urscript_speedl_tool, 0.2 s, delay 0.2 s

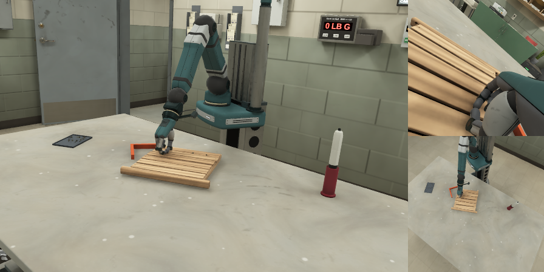R -120 476 1286, 7 100 -7, -51 -2 -86, 0, tips 18 39 105, 19 55 106, 6 44 68. Base. Camera 501, 2 29 96, 100 -6 0

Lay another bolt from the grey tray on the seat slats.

speedl(in_tool([-0.001, 0.002, 0.002, -0.01, -0.22, -0.36]), a=5)
rq_move(255)
set_thumb([0.000, 0.000, 0.000])
set_index([0.000, 0.000, 0.000])
set_middle([0.000, 0.000, 0.000])
set_base([0.000, 0.000, 0.00])
